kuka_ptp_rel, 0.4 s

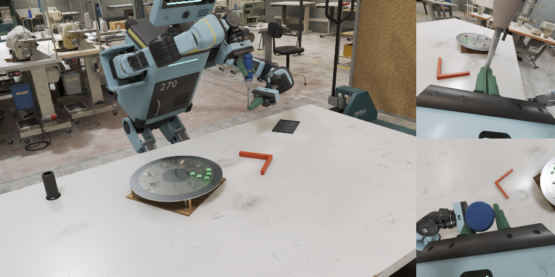R joints 137 5 -80 94 -104 100 -94, 518 50 305, 50 0 -87, 0 -100 0, 34. L joints 85 45 -60 100 -51 48 -66, 518 61 159, 0 -97 -26, -100 0 -1, 2. Torso joints 356. Base. Camera 1489 -1026 645, -69 60 -39, 67 74 -6

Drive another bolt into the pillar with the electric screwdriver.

R: PTP_REL {A1 -0.03, A2 0.27, A3 0.02, A4 0.21, A5 0.01, A6 0.01, A7 -0.07}
R: GRIP(0.0)
L: GRIP(0.0)
